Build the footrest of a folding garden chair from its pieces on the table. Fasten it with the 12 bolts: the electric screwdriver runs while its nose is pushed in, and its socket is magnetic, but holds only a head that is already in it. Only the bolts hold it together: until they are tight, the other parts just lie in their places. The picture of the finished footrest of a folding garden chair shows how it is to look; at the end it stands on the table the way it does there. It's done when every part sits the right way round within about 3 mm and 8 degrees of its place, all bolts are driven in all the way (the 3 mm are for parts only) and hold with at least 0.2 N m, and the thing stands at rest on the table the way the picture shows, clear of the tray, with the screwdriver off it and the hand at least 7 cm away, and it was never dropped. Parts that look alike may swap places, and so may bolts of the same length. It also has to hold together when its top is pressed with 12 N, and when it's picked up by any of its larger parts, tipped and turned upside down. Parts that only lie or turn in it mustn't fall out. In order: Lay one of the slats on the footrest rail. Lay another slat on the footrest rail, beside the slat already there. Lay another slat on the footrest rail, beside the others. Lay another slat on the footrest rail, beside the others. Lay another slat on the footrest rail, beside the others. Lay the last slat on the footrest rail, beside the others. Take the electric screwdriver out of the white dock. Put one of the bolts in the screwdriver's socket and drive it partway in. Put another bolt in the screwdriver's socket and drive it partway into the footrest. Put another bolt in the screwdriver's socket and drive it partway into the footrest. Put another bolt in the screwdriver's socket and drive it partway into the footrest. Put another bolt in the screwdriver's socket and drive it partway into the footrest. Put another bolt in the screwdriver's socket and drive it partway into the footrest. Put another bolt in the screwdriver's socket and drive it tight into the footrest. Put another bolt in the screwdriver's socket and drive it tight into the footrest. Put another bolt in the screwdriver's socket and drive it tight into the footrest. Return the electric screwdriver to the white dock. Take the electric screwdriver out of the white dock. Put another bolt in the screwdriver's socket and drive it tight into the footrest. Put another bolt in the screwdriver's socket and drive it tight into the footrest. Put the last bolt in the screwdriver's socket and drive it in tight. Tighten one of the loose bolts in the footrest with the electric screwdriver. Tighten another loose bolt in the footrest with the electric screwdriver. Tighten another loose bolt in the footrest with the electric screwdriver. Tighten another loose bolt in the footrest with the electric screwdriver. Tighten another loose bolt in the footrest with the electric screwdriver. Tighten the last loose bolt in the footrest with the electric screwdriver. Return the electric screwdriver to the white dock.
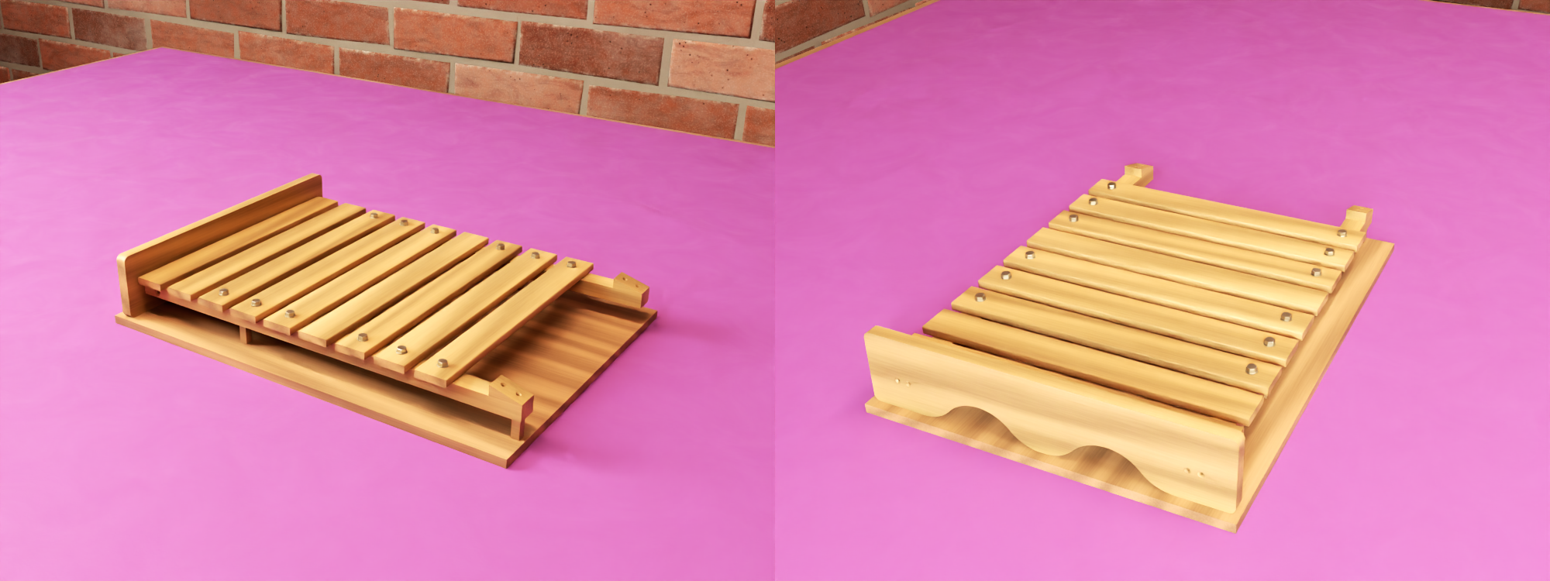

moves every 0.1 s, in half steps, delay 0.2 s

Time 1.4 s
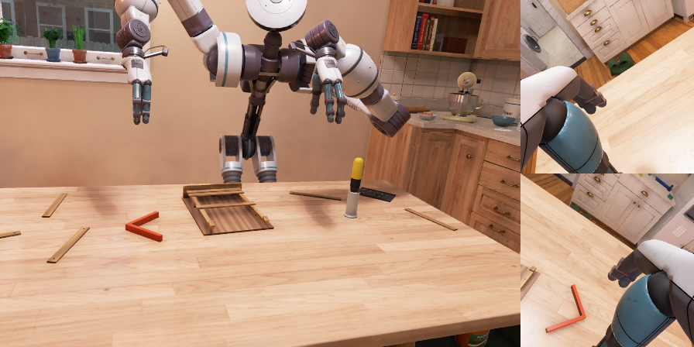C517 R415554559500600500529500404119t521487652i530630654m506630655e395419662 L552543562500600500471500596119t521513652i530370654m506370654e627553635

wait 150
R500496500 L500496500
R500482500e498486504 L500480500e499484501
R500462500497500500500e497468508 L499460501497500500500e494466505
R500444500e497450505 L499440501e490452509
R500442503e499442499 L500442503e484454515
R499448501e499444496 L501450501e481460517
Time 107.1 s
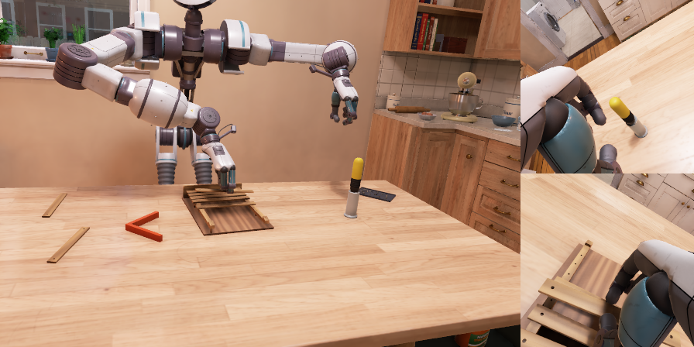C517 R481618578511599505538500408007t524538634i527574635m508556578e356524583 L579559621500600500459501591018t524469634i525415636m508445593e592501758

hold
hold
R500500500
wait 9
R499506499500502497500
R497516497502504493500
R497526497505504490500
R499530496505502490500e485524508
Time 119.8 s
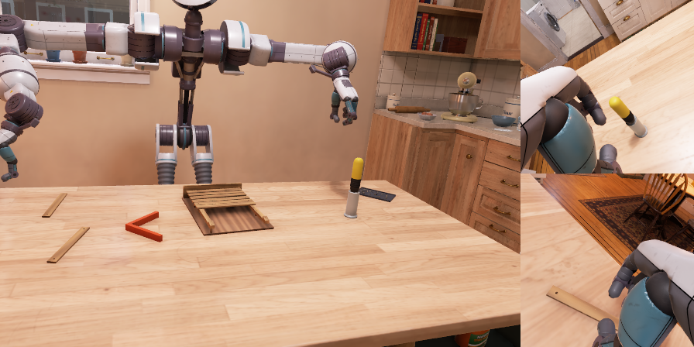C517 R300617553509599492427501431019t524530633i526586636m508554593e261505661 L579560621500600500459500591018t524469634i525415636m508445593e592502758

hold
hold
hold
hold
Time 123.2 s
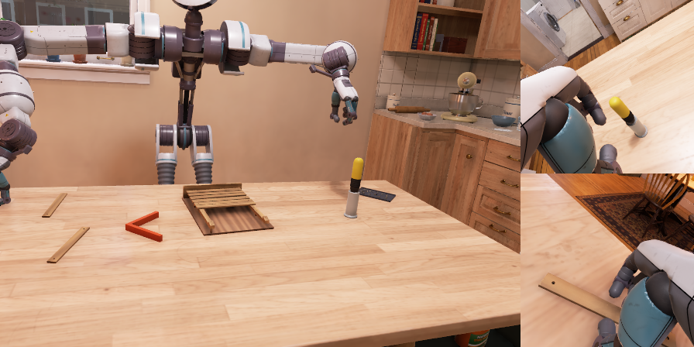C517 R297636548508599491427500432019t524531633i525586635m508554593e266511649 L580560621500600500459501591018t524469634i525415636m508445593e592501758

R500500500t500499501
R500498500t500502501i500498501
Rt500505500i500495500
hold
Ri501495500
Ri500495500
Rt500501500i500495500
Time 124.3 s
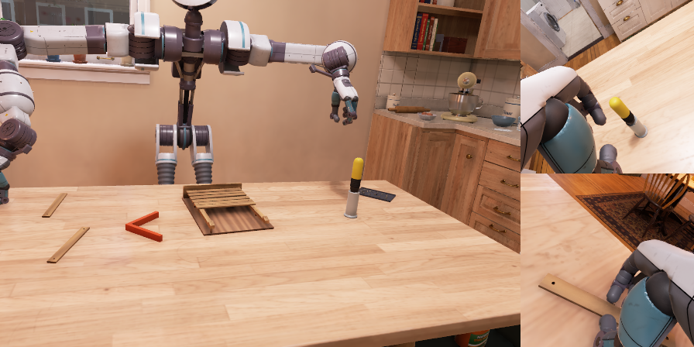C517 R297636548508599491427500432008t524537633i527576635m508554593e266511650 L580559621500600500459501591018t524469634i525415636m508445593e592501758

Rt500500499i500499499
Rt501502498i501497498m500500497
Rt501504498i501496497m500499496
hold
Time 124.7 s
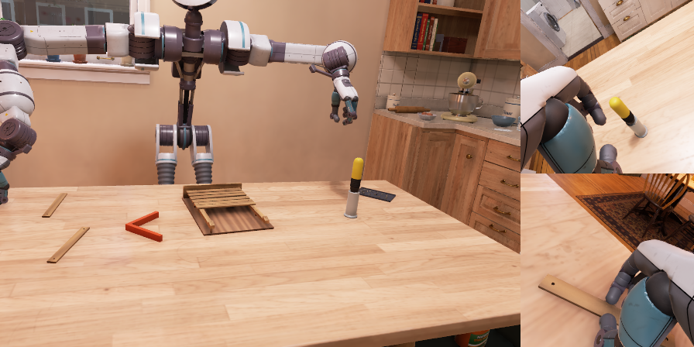C517 R297636548508599491426500432007t524537634i527574636m508554593e266511650 L580559621500600500459501591018t524469634i525415636m508445593e592501758

Rt501506498i501495498m500500496
Rm500500496
Rt500506498m500500496
Rm500500496
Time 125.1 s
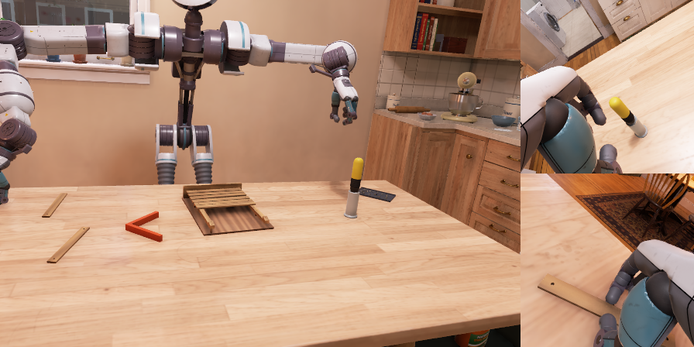C517 R297636548508599491427500432006t524537633i527574635m508554588e266511650 L580559621500600500459501591018t524469634i525415636m508445593e592501758

R501500499m500500496
R508492500m500500496
R518482502m500500497
R539470505500492500500m500501497
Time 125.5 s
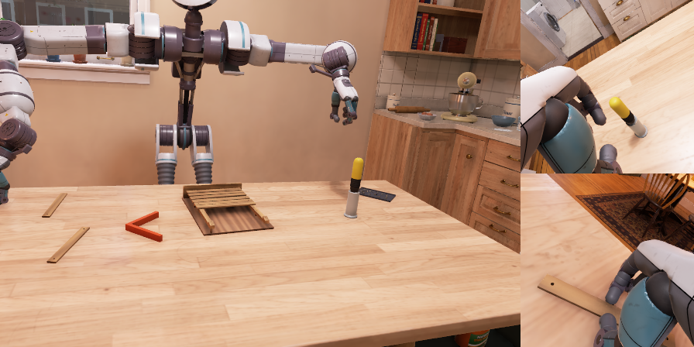C517 R297636548508599491426500432006t524537633i527574635m509554583e266511650 L580559621500600500459501591018t524469634i525415636m508445593e592501758

R565464507501484501500
R590462508504478502500m500502498
R604466509504474502500t501505498
R609472508504474502500
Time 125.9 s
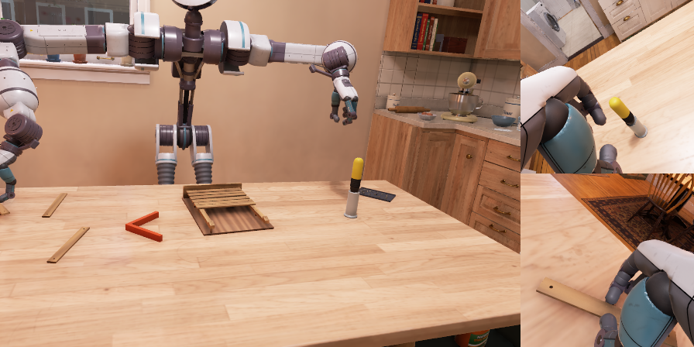C517 R306630549508599492431500427007t524537633i527574636m509555579e265510650 L579559621500600499459501591018t524469634i525415636m508445593e592501758

R610476506503474500500
R610478506503476500500e518504466
R609478508503476500500
R609480508503478500500
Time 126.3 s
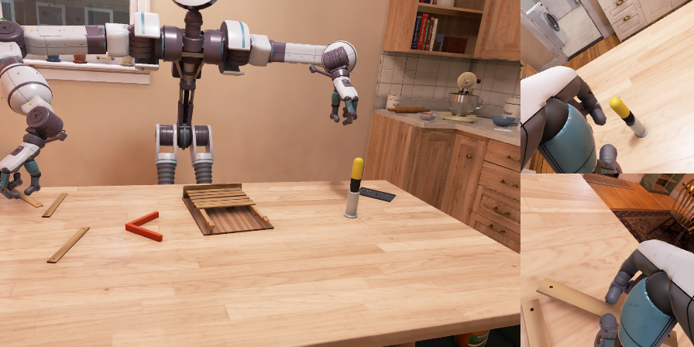C517 R328624550508600496445501416007t524537633i527574635m509556578e268511645 L580560621500600500459500591018t524469634i525415636m508445593e592501758

R608486513503480500500
R611484514501480499500e530510452
R610484512501480499500
R610484512500482500500
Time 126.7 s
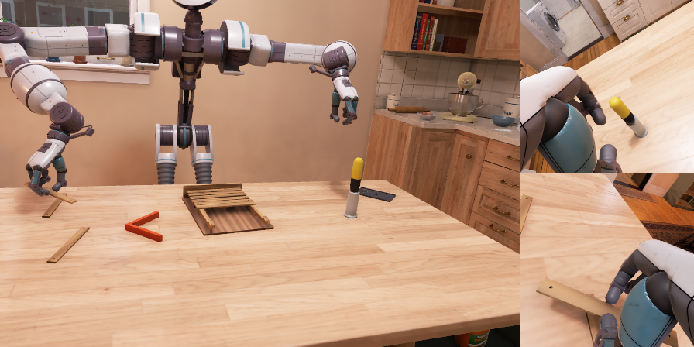C517 R350620552508600499459502409007t524537633i527574635m509556578e273513636 L580560621500600500459500591018t524469634i525415636m508445593e592502758

R608486513500482500500
R608488513501482499500
R607490512503482500500e550512442
R608490511501482499500
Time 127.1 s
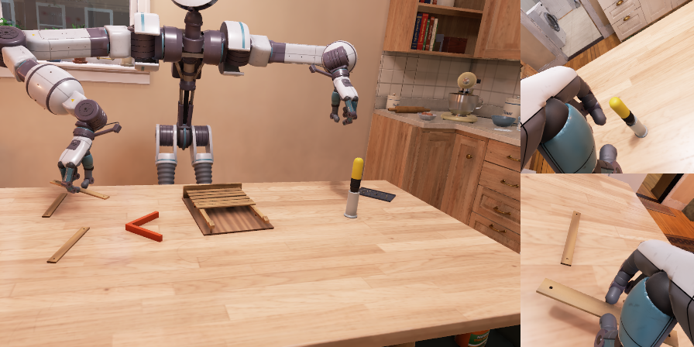C517 R372617554508600500471502404007t524537633i527574635m509556578e281517625 L580559621500600500459501591018t524469634i525415636m508445593e592502758

R610492509500484500500
R608494511500484500500e563514441
R610490512501482499500
R608488511500482497500
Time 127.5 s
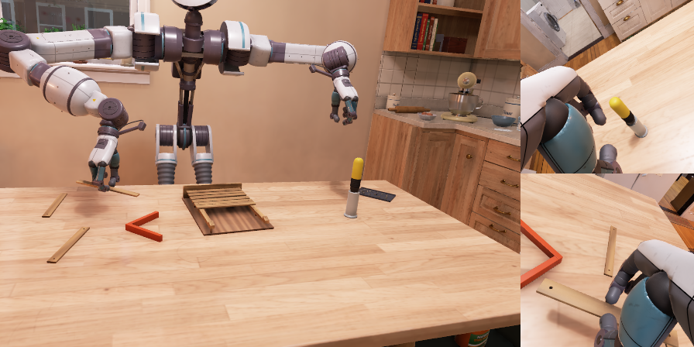C517 R395616556508600502482503402007t524537633i527574635m509556578e293520613 L579560621500600500459500591018t524469634i525415636m508445593e592502758

R610494512500482497500e573514446
R611494511499484499500
R611494511499482499500
R610494512499482499500e581512455
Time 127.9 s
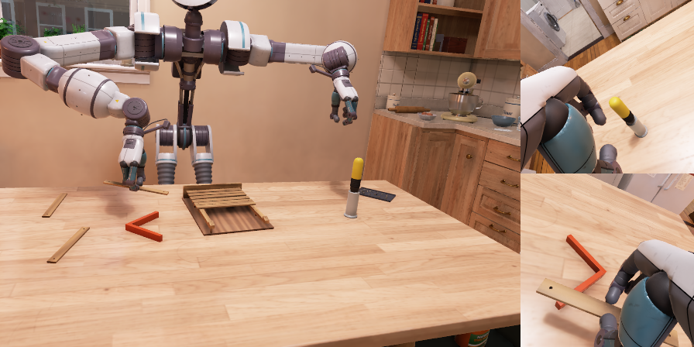C517 R417614558509600503495503400007t524537633i527574635m509556578e307522602 L579560621500600500459500591018t524469634i525415636m508445593e592502758

R607496512499482499500
R608496511500482497500e585506460
R608500511500482497500t502506498
R609498508499480499500
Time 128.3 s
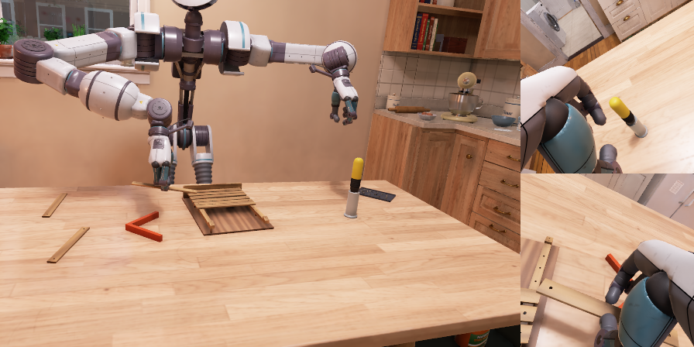C517 R439613560509600503507503400007t524537633i527574635m509556578e323525593 L580559621500600500459501591018t524469634i525415636m508445593e592502758

R609502508499478499500e584510474
R610502509499476496500
R611504511498476494500e583506479
R604514512498478494500
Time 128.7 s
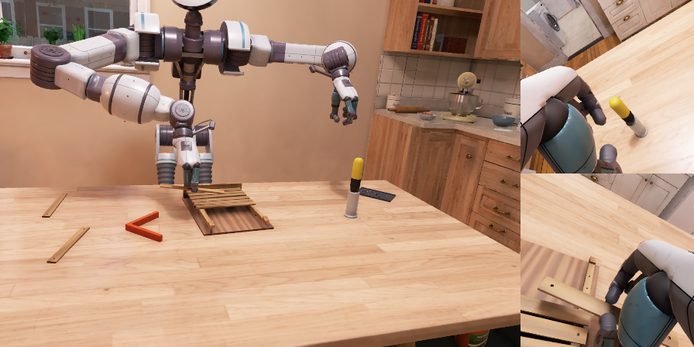C517 R461613561509600505521503402007t525537633i527574635m509556578e340527587 L579559621500600500459501591018t524469634i525415636m508445593e592501758

R597516510498480494500
R572520508499486496500e558516494
R545520505
R520514501
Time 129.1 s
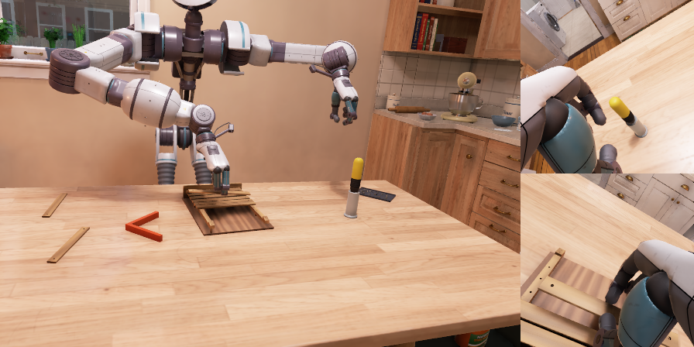C517 R482615563511599505536501407007t525538633i527574635m509556578e355530584 L580560621500600500459500591018t524469634i525415636m508445593e592502758

hold
hold
hold
Rt500505498
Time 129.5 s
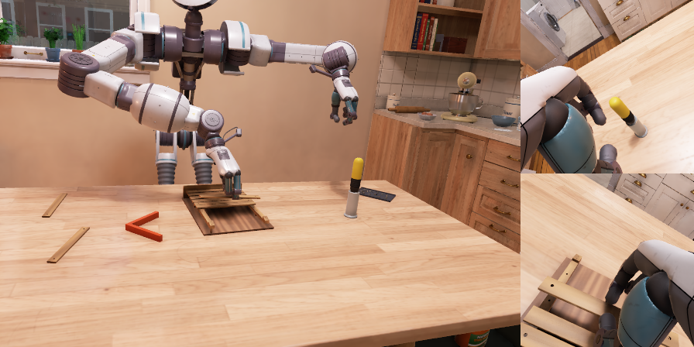C517 R486618564512599505537500407007t525538633i527574635m509556578e358531584 L579559621500600500459501591018t524469634i525415636m508445593e592501758

hold
hold
hold
hold
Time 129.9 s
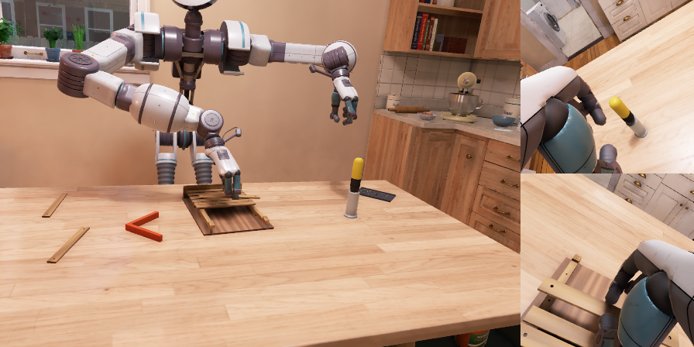C517 R486618564512599505537500407007t524537633i527574635m509556578e358531584 L580560621500600500459501591018t524469634i525415636m508445593e592501758

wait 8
R500502500504500502500
R501510499511500501500
R500518497520500501500
R499530496530500500500
